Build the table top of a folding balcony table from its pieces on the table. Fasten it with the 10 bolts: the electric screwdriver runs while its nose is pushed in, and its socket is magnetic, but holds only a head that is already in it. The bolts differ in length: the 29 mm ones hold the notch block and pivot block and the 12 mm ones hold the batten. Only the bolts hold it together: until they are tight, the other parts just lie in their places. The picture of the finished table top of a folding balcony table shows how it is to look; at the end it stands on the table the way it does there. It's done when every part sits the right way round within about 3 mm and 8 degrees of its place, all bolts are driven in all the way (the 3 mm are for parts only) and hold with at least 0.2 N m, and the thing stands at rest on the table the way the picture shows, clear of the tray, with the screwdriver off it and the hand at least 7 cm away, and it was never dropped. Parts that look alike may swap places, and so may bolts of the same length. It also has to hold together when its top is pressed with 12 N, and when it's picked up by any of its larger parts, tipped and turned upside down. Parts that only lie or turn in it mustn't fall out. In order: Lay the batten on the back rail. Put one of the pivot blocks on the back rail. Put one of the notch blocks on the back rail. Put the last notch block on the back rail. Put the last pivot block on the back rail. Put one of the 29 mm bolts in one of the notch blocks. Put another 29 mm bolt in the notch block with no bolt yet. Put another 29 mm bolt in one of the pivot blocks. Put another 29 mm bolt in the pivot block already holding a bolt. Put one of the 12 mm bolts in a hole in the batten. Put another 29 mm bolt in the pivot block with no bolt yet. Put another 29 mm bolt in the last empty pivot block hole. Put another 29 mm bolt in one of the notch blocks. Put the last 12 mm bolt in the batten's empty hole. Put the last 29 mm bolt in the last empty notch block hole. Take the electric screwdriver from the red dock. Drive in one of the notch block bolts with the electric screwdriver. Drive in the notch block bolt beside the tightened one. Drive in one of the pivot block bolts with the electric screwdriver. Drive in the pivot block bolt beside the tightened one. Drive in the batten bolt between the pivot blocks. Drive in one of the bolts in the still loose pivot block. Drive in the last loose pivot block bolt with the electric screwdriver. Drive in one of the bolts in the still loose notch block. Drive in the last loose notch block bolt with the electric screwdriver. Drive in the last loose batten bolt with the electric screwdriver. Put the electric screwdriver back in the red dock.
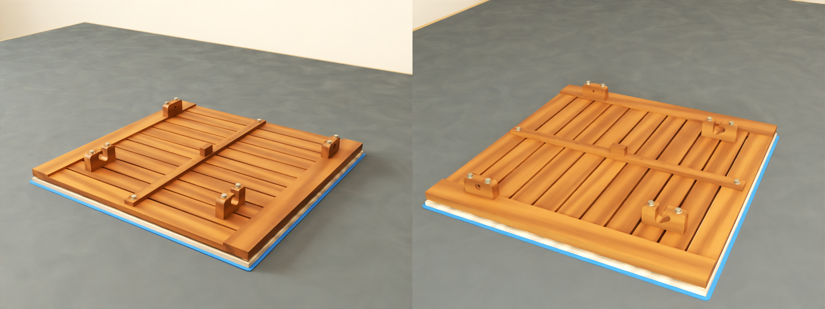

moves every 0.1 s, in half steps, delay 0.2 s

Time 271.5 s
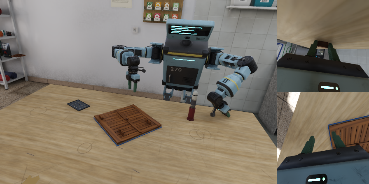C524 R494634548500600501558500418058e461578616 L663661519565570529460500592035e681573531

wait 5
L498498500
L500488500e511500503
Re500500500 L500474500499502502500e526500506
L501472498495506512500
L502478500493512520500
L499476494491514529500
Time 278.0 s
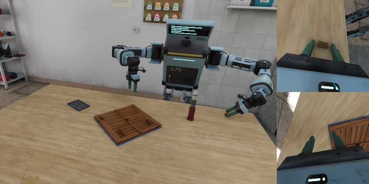C524 R494634548500600501558500418058e461578616 L664658520434571525535500594054e734585568

L500488500
L500494500
hold
hold
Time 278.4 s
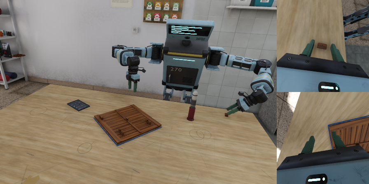C524 R494634548500600501558500418058e461578616 L664654520434571525535500594054e734585569

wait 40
L500498500
L500490500500500498500
L500480500499500496500
L500484500495500487500
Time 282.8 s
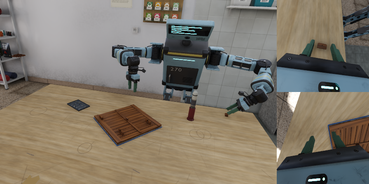C524 R494634548500600501558500418058e461578616 L664654520434571525535500594054e734584569

L500494500490500478500
L498498500489500472500
L498498500488500468500
L500498500488500466500
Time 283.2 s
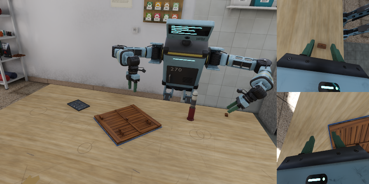C524 R494634548500600501558500418058e461578616 L664651520444580521535501594054e735583570

L502498500488500466500
L500498498488500468500
L500498500488500468500e487480479
L500498500488500466500
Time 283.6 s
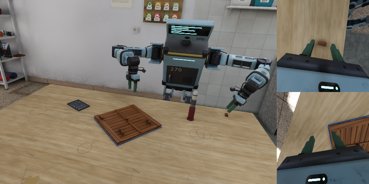C524 R494634548500600501558500418058e461578616 L664651520465593513535500594054e734581567

L500498500488500466500
L500498502488500466500
L500494500488500468500
L500494500488500468500
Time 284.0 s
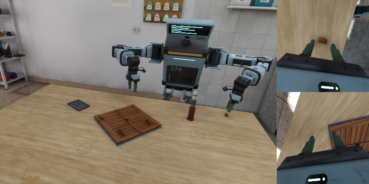C524 R494634548500600501558501418058e461577616 L663650520490599503535500594054e729577562

L500494500488500466500e464478461
L500492500488502466500
L500490500488500466500
L500492500488500468500
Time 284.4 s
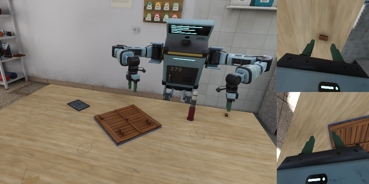C524 R495633548500600501558501418058e461577616 L663649520515599494535501594054e722573554

L500492500488500468500
L500492502488500468500e447482461
L500492502489500470500
L500496500491500473500
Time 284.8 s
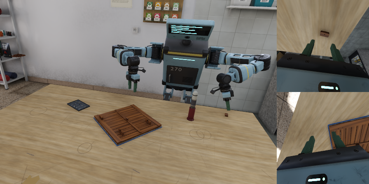C524 R494634548500600501558501418058e461577616 L663648520536592486535501594054e715571547

L500506500493500481500
L500512500495500489500
L500514500499500496500
L500510500
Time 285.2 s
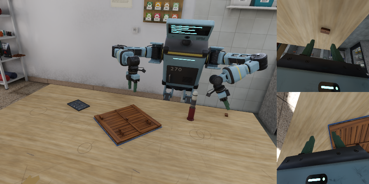C524 R494634548500600501558501418058e461577616 L663648520553582479536501593054e704569540

hold
hold
L500500500
hold
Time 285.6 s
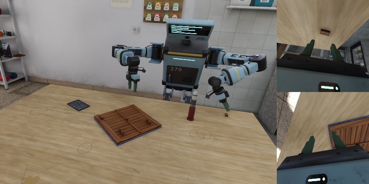C524 R494634548500600501558500418058e461577616 L663649520554582479536500593054e703570540

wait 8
L500506500
L500516500
L500526502500500500503
L499536502500502500500
L499538502500502500492
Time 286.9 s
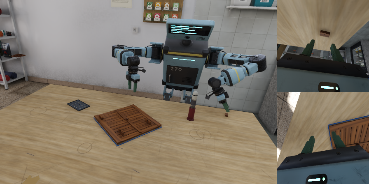C524 R494634548500600501558500418058e461577616 L663653520554582479536500593057e703572539

L502534501
L502526500500500500490
L498518500
L498512500
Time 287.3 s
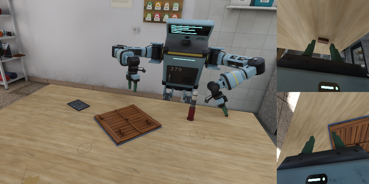C524 R494634548500600501558500418058e461577616 L664660521554581479536500593047e701576538

hold
hold
L500498500500500500480
hold
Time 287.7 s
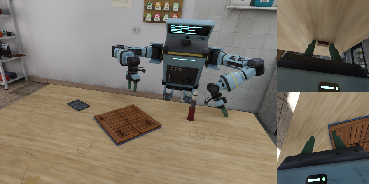C524 R494634548500600501558500418058e461577616 L663661521554581479536500593047e701577537

L500500500
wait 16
L500498500
L500488500
L498472500e503480503
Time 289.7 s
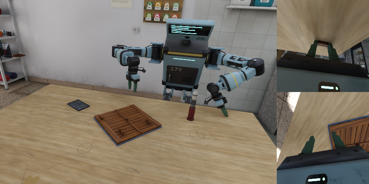C524 R494634548500600501558500418058e461577616 L663661521554581479536500593035e701577537

Re500504500 L498448500
L498430499
L500422502
L500418502e514454517
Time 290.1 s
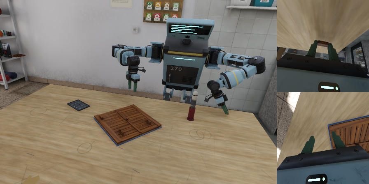C524 R495634548501600501558501418058e461578616 L663653521554582479537500593035e703571539

L500416502
L498412500
L496412501
L499416502
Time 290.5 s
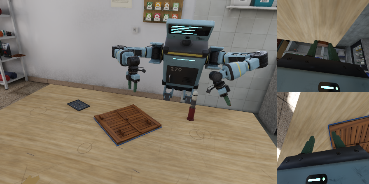C524 R494634548500600501558500418058e461578616 L663635521554582479537500593035e706562543

L500418500e507460519
L501418498
L498418499
L496424501
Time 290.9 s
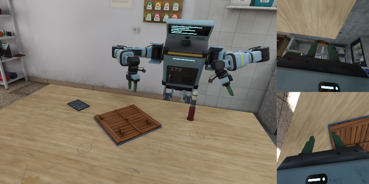C524 R494633548501600501558500418058e461578616 L663618521554582479536500593035e708556547

L498432500
L502444500e499474515
L504464499
L504480499
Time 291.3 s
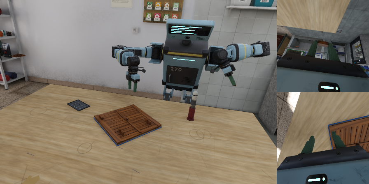C524 R494634548500600501558500418058e461579616 L662600521554582479536500593035e708548551

hold
L500498500
L500500500
hold
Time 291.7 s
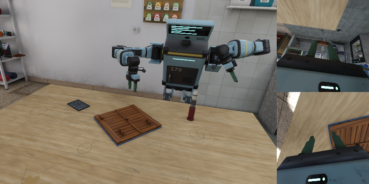C524 R494634548500600501558500418058e461579616 L663596521554581479536500593035e709547552

hold
B501499500
B502496500
B504493500
B507489500
B509486500
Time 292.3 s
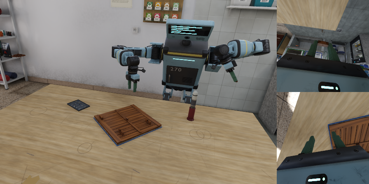C524 R494633547500600501558501418058e460579616 L662596521554581479536500593035e708547551

B511483500
B512480500
B514477499
B516475499
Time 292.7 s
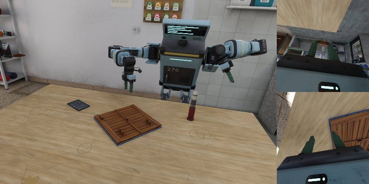C524 R485633544500600501558501418058e451579613 L653596518554581479536500593035e699547548

B518473500
B519470500
B520468500
B521466499
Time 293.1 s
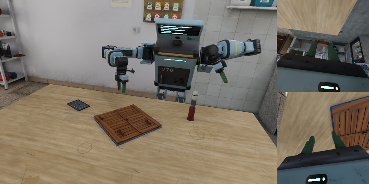C524 R471633540500600501558501418058e437579609 L640596513554581479536500593035e685547544

B522465499
B522464500
B523463500
B524461500
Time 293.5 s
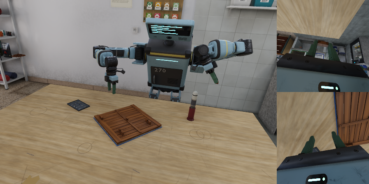C524 R454634534500600501558500418058e420579603 L622596508554581479537500593035e668547538

B525461499
B524461499
B524461499
B524462500
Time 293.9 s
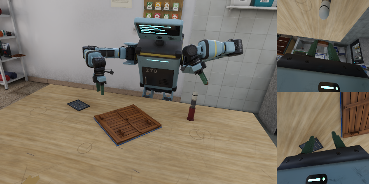C524 R434634528501600501557500418058e401579597 L603596501554581479537500593035e649547531

B524462500
B523463500
B522464500
B522466499
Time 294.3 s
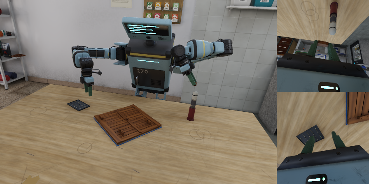C524 R416634522501600501557500418058e382579591 L584596495554581479537500593035e630547525

B521468499
B519469500
B517471500
B516474500
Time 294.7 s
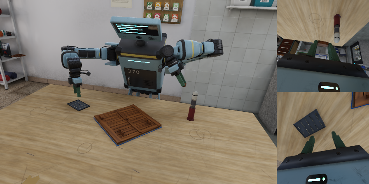C524 R399634517501600501557501418058e366579586 L567596489554581479537500593035e614547520

B515477500
B513479500
B511482499
B509485499
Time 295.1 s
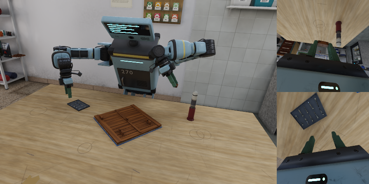C524 R388634513501600501557501418058e354579582 L556596486554581479537500593035e602547516

B508488500
L502500500 B506492500
B503495500
hold
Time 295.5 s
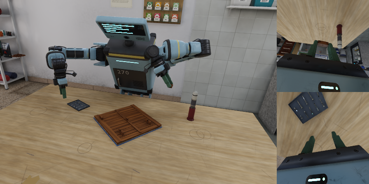C524 R382634512501600501557500418058e349579581 L550596484554581479537500593035e596547514

hold
hold
hold
hold
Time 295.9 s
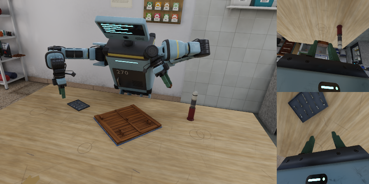C524 R381633512501600501557500418058e347579580 L549596484554581478537500593035e595547514

hold
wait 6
L499502502502502500500
L495506505506504499500
L490512511514510497500
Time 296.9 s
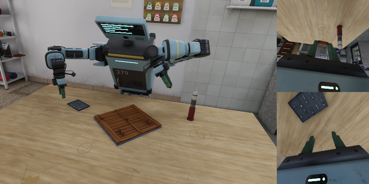C524 R381634512500600501557500418058e347579580 L549596484554581479537500593035e595547514

L485518516521516495500
L482524519525520494500
L481528523528520495500
L479530524530520495500
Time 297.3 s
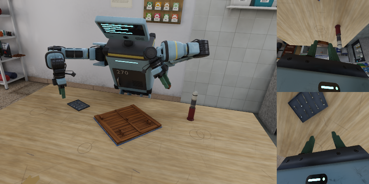C524 R381634512500600501557500418058e347579580 L546599487555582483545488588035e592548511

L477530524530522495500
L475528525530522495500
L475528525530522497500e469500483
L475530523530522497500e464486488
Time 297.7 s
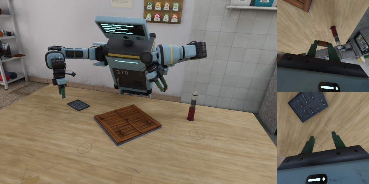C524 R381634512500600501557501418058e347579580 L542605491556582491556470577035e588549508

L474530521528522497500
L474528519529522499500
L474528521529522499500
L474528521531520498500e463502485
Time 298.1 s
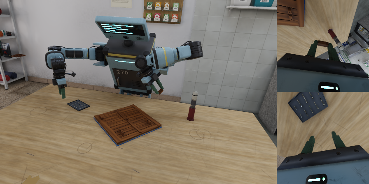C524 R381634512500600501557501418058e347579580 L537611497558581500567452557035e580549504

L472528521531520498500e456490488
L472526521529522501500
L475528523529522501500
L475530523529520501500e464514486
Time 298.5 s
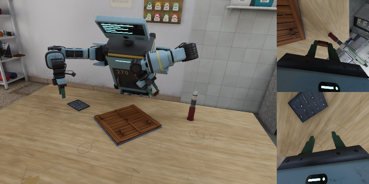C524 R381633512500600501557500418058e347578580 L530618502560579510574440531035e570551500

L474528521530520503500e456502490
L472526521532520502500
L472526519532520502500
L474530519530520505500
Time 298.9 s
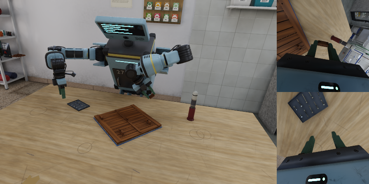C524 R381633512500600501557500418058e347578581 L525624507561577518578437504035e562554497

L474528521530520505500
L477526522530520505500e468530489
L476526520530520505500e467522492
L476526518531520507500e464512495
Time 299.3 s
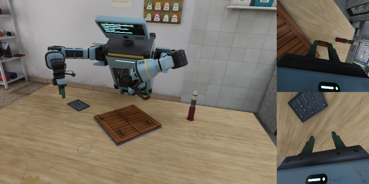C524 R381634512500600501557501418058e348578580 L520629511563574525578440481035e557560494

Re500504500 L476526518531520507500
L476528518531518507500e470530495
Re500506500 L476526520531518507500
L474522519529518509500e474536494
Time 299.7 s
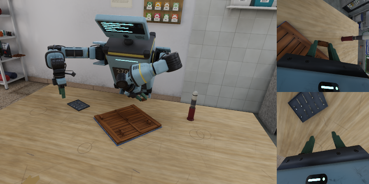C524 R381633511500600501557500418058e348578580 L514635515564570532575451456035e549565492

Re500492500 L474526519530518511500
L476532520531518509500
L471524518530518511500
L474526519531516509500e466526502
